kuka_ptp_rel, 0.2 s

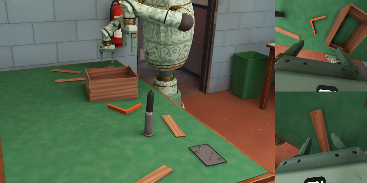R joints 42 54 -60 122 92 -111 -142, 355 -244 82, -1 0 -100, 84 -54 -1, 66. L joints 102 67 -81 103 142 -129 83, 450 373 337, 0 0 -100, 0 -100 0, 110. Torso joints 342. Base. Camera 1098 1874 741, -39 -84 -37, -91 42 2

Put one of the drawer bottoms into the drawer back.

R: PTP_REL {A1 -2.45, A2 -1.16, A3 -0.33, A4 -2.73, A5 -4.32, A6 3.21, A7 -2.94}
